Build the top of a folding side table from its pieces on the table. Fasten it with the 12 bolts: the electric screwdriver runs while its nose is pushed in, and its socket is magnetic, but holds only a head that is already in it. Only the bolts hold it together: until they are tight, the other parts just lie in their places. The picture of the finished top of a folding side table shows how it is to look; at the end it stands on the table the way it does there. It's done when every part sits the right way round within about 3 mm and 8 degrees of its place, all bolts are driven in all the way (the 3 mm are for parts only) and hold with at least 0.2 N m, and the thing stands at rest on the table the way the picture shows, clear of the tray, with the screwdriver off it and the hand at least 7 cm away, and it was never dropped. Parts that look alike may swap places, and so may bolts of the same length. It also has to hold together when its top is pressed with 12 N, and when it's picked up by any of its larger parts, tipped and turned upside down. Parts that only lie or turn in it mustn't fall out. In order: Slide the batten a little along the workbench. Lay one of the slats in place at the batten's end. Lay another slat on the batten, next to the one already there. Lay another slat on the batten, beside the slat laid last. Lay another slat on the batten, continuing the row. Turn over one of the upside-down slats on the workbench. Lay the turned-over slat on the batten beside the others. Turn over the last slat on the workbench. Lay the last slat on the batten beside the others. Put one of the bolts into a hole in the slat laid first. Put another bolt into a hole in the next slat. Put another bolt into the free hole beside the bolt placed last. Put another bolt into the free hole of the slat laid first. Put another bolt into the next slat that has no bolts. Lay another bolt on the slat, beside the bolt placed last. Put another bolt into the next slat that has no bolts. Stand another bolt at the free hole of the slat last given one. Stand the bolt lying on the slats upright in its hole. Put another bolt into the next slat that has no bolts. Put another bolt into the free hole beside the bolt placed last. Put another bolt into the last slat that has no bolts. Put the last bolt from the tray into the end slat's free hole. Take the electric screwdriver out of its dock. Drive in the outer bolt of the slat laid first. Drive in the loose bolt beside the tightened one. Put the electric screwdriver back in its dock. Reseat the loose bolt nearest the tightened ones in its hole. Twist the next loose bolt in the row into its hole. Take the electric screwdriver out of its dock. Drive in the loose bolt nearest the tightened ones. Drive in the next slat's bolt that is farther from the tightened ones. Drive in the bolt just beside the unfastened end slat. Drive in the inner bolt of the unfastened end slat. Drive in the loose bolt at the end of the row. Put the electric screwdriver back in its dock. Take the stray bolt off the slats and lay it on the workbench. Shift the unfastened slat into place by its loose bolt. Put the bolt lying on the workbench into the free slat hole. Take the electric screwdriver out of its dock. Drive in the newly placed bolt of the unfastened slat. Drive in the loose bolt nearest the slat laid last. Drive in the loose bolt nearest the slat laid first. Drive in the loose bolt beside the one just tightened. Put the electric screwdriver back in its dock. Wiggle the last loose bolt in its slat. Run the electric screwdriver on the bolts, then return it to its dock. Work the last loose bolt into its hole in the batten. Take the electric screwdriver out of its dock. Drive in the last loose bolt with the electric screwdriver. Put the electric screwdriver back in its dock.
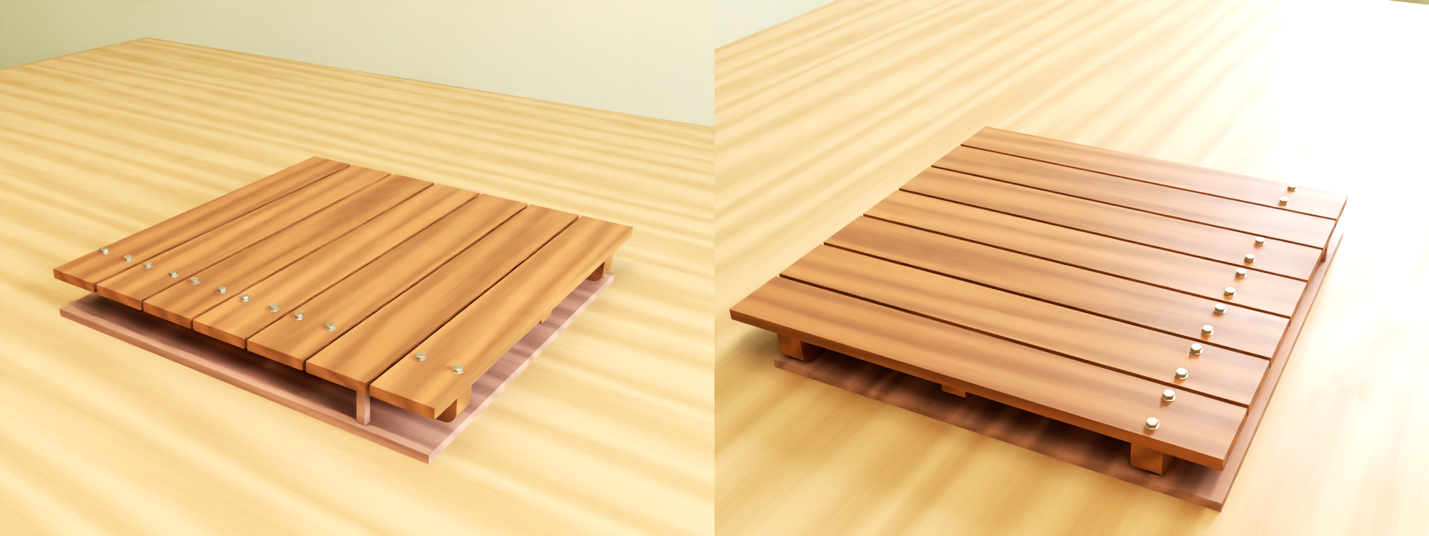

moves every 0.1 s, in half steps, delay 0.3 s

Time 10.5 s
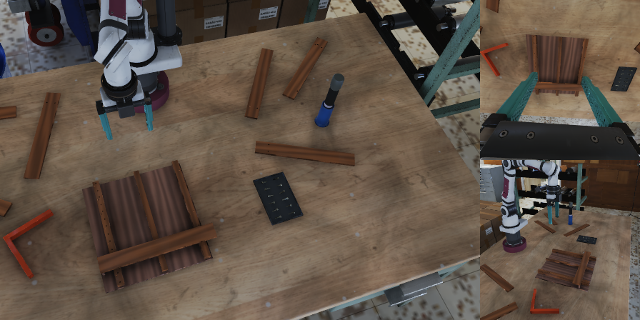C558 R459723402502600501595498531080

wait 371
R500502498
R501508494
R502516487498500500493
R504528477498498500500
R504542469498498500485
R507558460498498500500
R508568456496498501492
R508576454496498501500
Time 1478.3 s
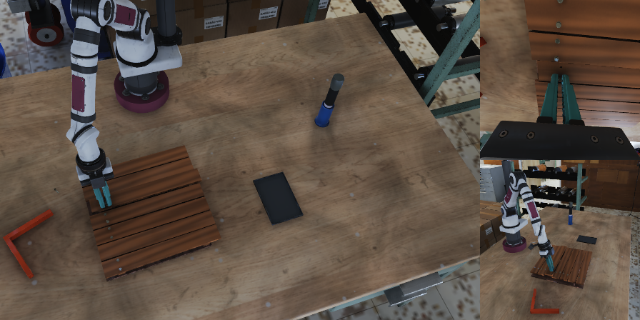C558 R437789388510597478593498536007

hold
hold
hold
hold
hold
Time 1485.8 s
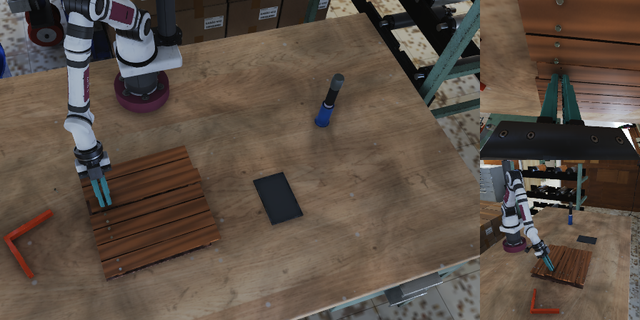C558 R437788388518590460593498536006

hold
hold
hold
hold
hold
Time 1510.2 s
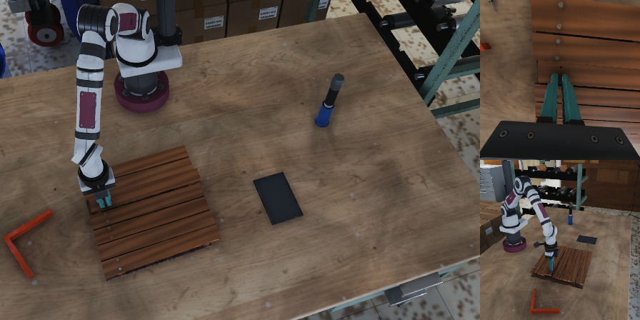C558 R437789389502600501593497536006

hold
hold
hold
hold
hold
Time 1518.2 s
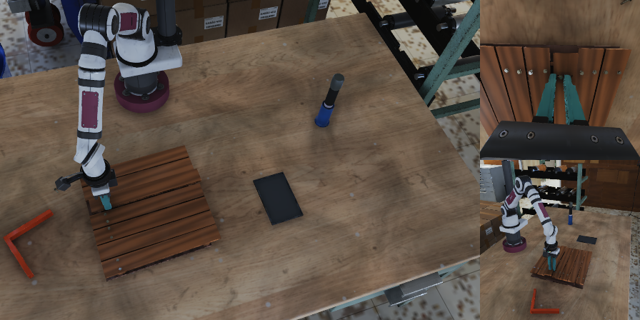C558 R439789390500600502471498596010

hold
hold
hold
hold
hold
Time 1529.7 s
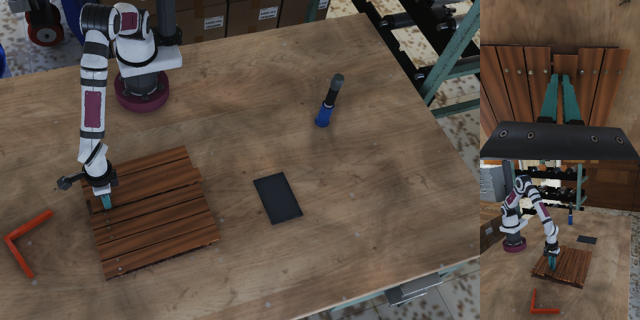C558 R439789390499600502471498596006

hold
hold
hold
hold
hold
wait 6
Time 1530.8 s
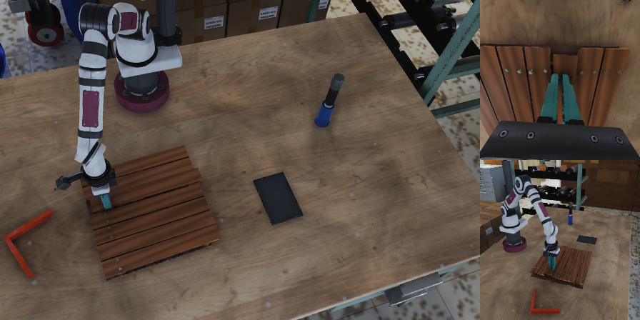C558 R439789390499600502471498596006

hold
hold
hold
hold
hold
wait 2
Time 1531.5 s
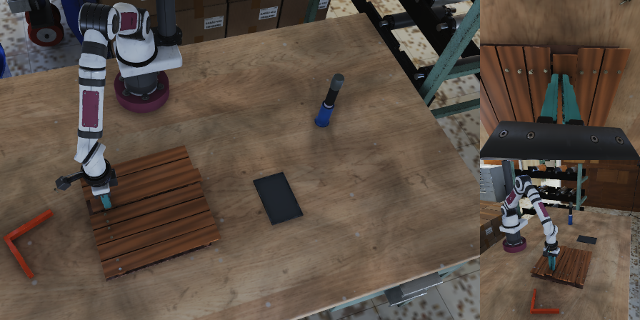C558 R439789390499600502471498596006

hold
hold
hold
hold
hold
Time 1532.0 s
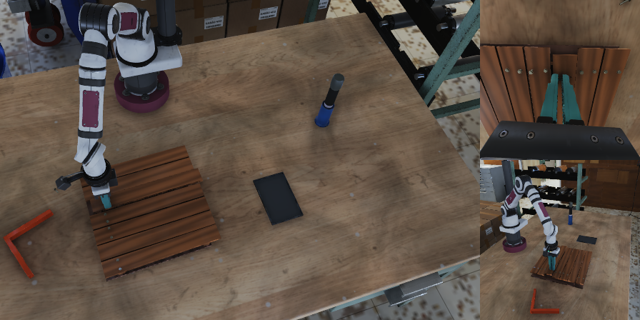C558 R439789390499600502471498596006

hold
hold
hold
hold
hold
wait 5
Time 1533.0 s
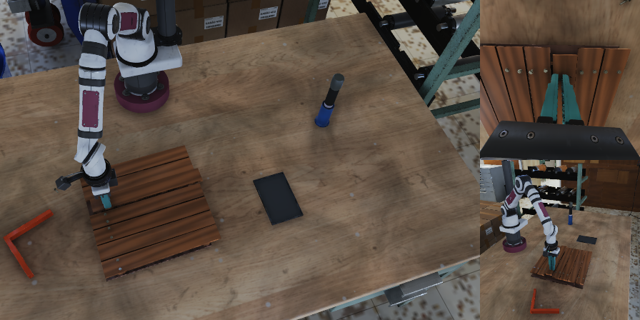C558 R439789390499600502471498596006

hold
hold
hold
hold
hold
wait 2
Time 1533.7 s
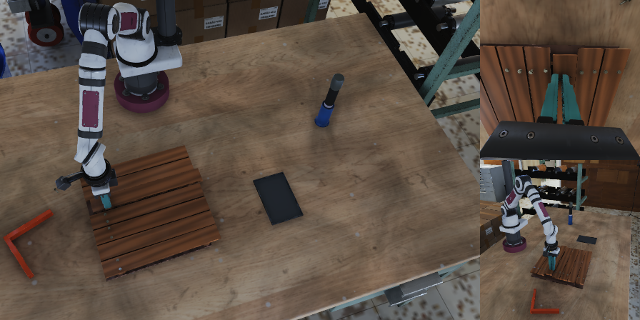C558 R439789390499600502471498596006

hold
hold
hold
hold
hold
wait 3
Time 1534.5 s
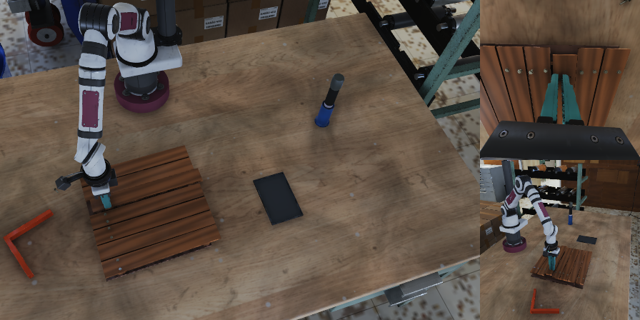C558 R439789390499600502471498596006

hold
hold
hold
hold
hold
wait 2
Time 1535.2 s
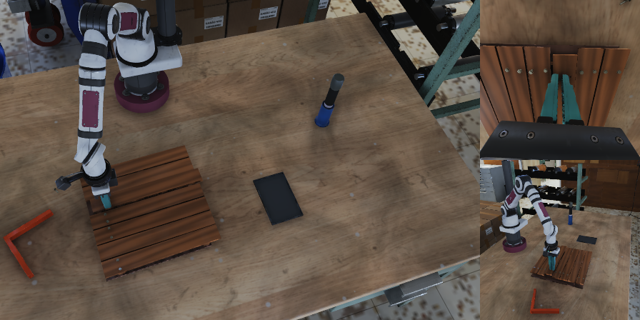C558 R439789390499600502471498596006

hold
hold
hold
hold
hold
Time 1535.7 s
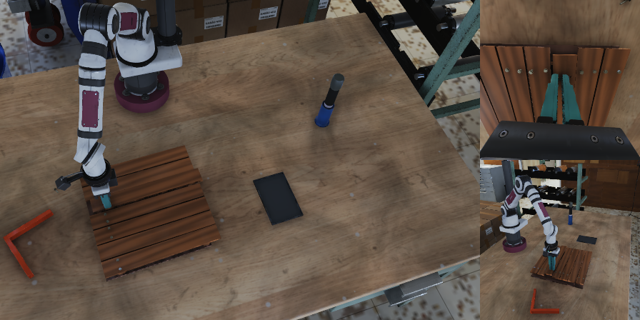C558 R439789390499600502471498596006

hold
hold
hold
hold
hold
hold
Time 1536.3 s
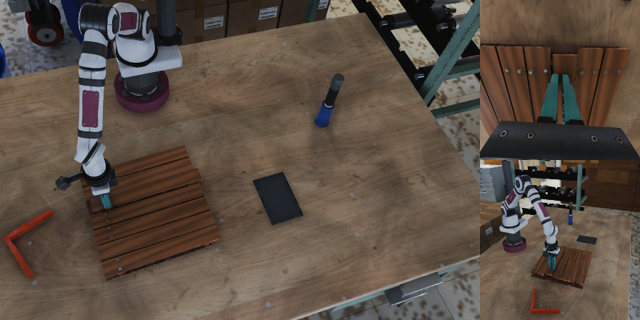C558 R439789390499600502471498596006

hold
hold
hold
hold
hold
hold
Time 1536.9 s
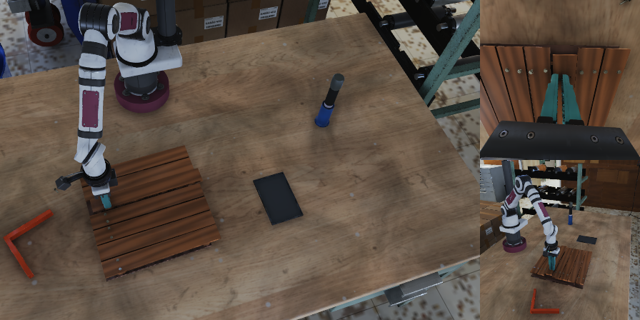C558 R439789390499600502471498596006

hold
hold
hold
hold
hold
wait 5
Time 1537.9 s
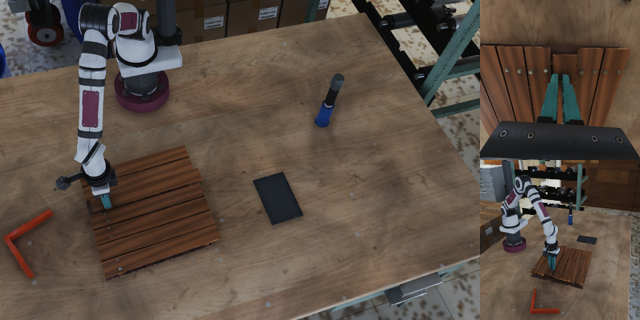C558 R439789390499600502471498596006

hold
hold
hold
hold
hold
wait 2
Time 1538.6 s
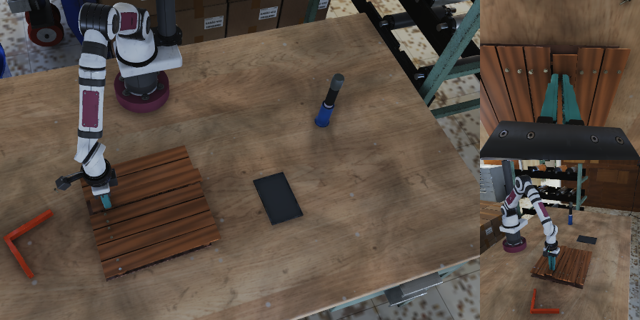C558 R439789390499600502471498596006

hold
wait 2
R498500498
hold
R496498499
R495498497
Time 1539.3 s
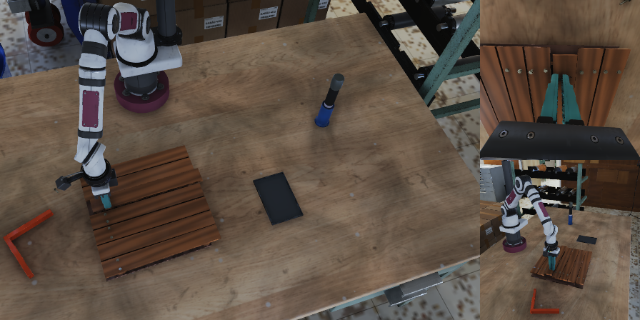C558 R439789390499600502471498596006

R495500497
R495500497
R495500497
R496500499
R496500499
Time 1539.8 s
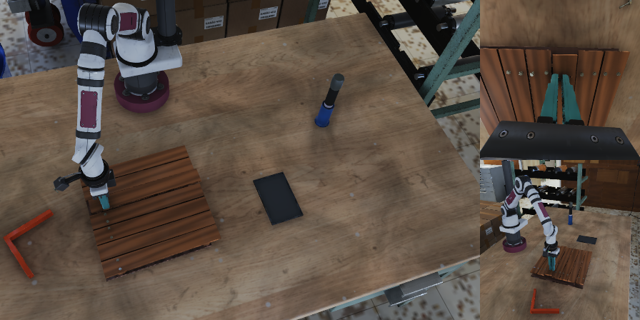C558 R438789389499600502471498596006

R496500499
R496500499
R498500498500500500500
hold
hold
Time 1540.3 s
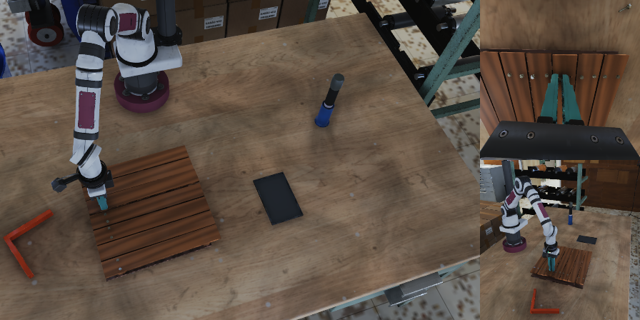C558 R436789389499600502471498596006

hold
hold
hold
hold
hold
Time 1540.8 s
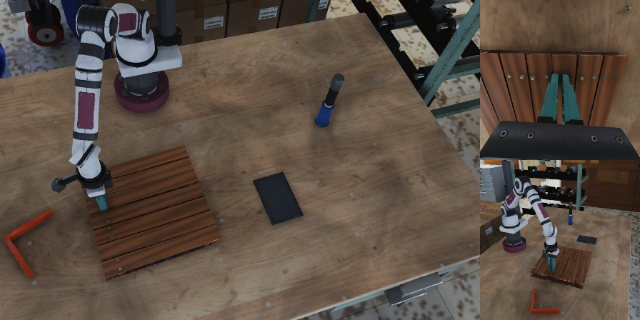C558 R436789388499600502471498596006

hold
hold
hold
hold
hold
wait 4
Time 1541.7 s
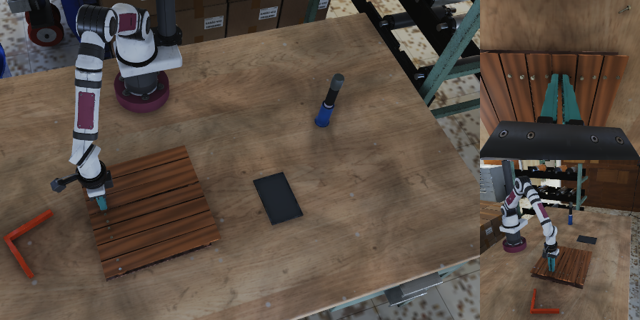C558 R436789388499600502471498596006

hold
hold
hold
hold
hold
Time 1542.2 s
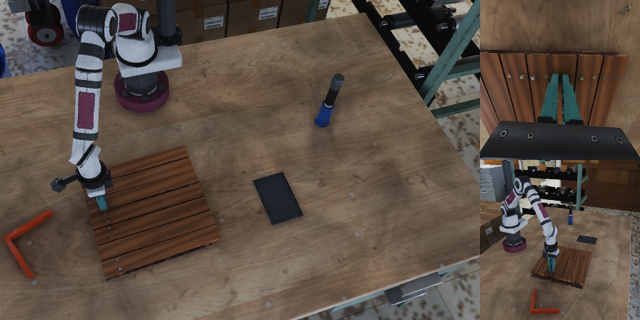C558 R436789388499600502471498596006

hold
hold
hold
hold
hold
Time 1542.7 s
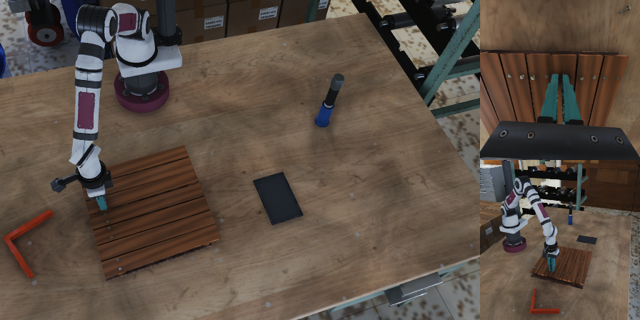C558 R436789388499600502471498596006

hold
hold
hold
hold
hold
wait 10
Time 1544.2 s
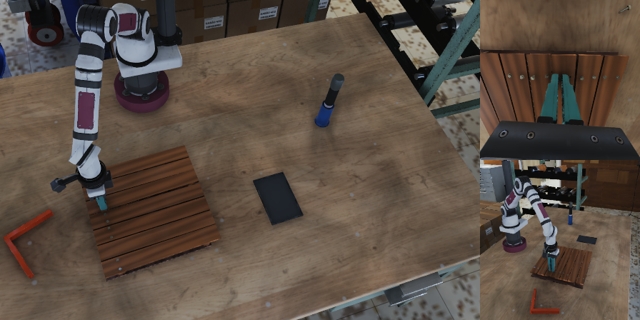C558 R436789388499600502471498596006

hold
hold
hold
hold
hold
hold
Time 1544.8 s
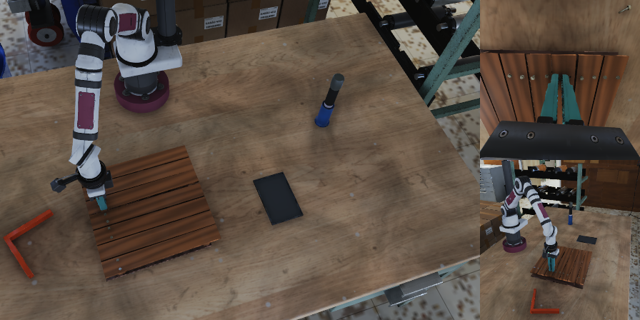C558 R436789388499600502471498596006

hold
hold
R500502500
R500504500
hold
hold
R500504500
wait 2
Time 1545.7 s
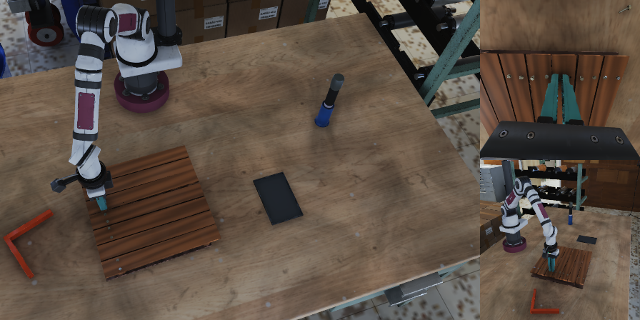C558 R436789388499600502471498596006

hold
hold
hold
hold
hold
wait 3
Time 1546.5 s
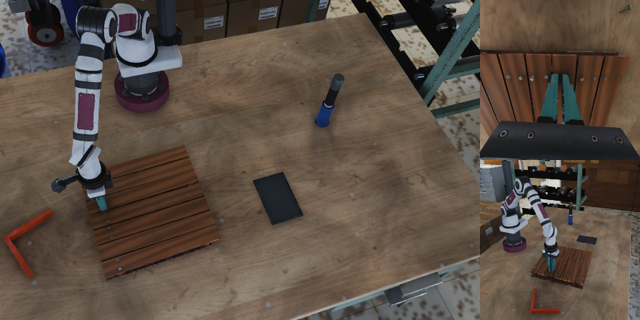C558 R436790389499600502471498596006

hold
hold
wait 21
R500500498500502498500
hold
hold
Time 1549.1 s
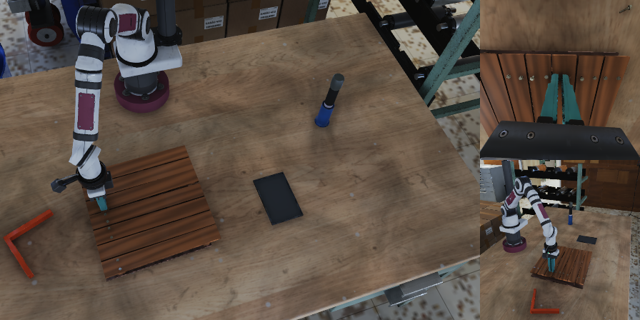C558 R436790389499600502471498596006

R500500500500500500500
R500500500500502500500
hold
hold
hold
hold
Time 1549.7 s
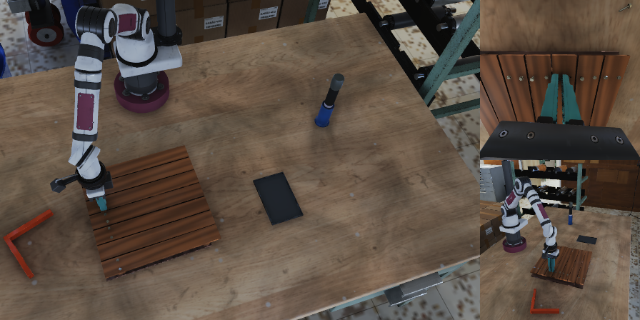C558 R436790388500600502473498596006

hold
hold
hold
hold
hold
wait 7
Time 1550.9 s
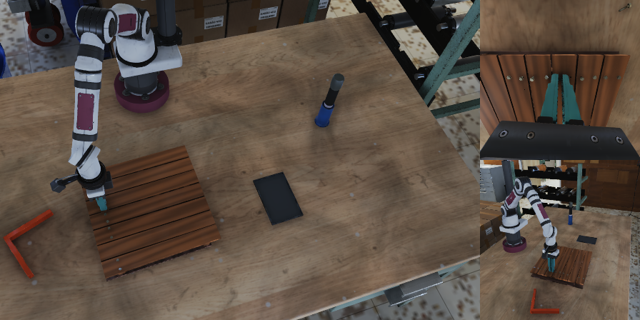C558 R436790388500600502473498596006

hold
hold
hold
hold
hold
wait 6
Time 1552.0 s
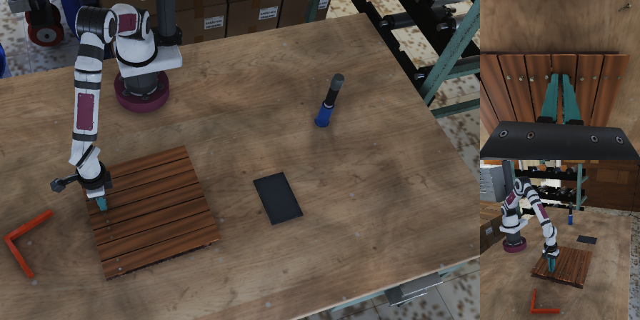C558 R436790388500600502473498596006

hold
hold
hold
hold
hold
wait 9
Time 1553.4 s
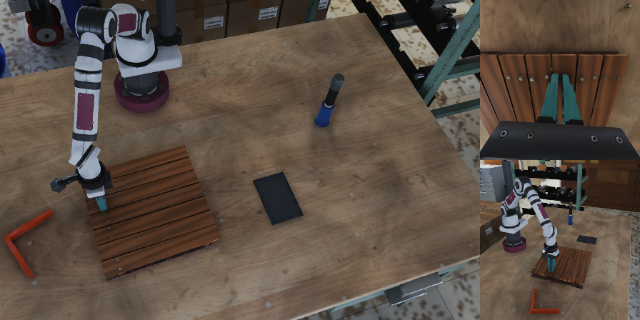C558 R436790388500600502473498596006

hold
hold
hold
hold
hold
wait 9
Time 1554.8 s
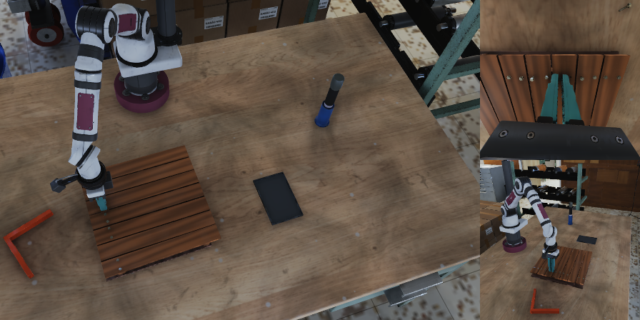C558 R436790388500600502473498596006

hold
hold
hold
hold
hold
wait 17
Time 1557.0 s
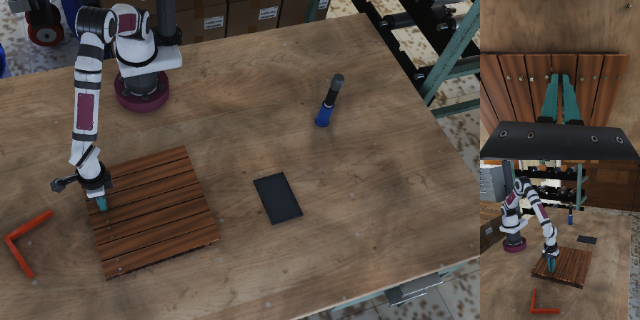C558 R436790388500600502473498596006

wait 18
R500500500500500500515
R500500500500500500507
hold
hold
hold
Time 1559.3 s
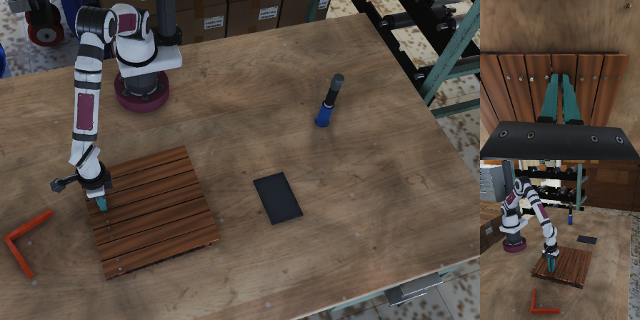C558 R436790388500600502473498596008

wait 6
R500498500
R500494500500500500503
R500488500
R500480498500500500505
R500478498
R500480500
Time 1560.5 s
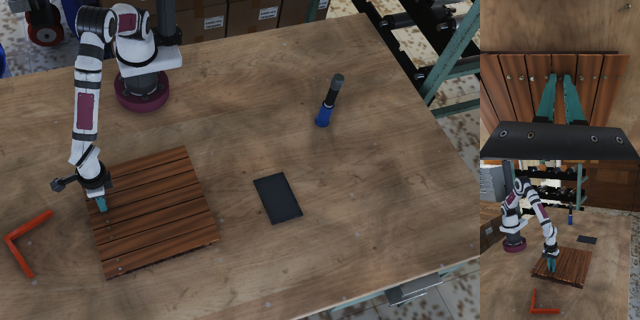C558 R436789388500600502473498596013

R500486500
hold
hold
hold
hold
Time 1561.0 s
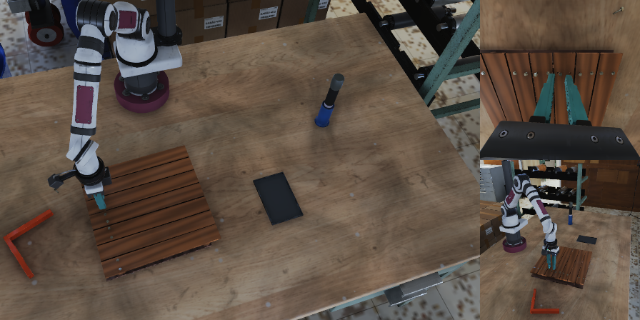C558 R436784388500600502473498596018

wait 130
R500496500
R500490500500502500500
R498486500500506500500
R494484503502512498500
R491484506503522495500
R489486508503530493500
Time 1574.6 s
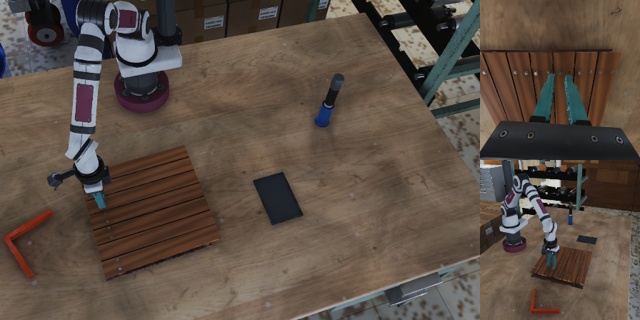C558 R436782388500600502475498597018

R486492513504540491500
R484498515506550491500
R482502515508554490500
R482504513508554488504
R482504513508556488500
